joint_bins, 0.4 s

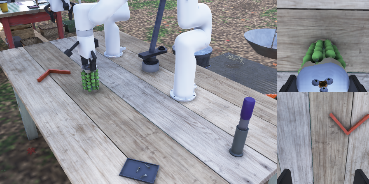R joints 70 -51 -46 132 -34 89 -52, 381 -310 291, -1 0 -100, 100 0 -1, 89. L joints 88 8 -45 126 7 49 39, 396 12 139, -1 0 -100, 2 -100 0, 76. Camera 860 1068 644, -50 -70 -51, -81 59 0

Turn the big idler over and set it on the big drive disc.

128 128 128 128 128 128 128 255 128 129 128 128 129 127 127 177
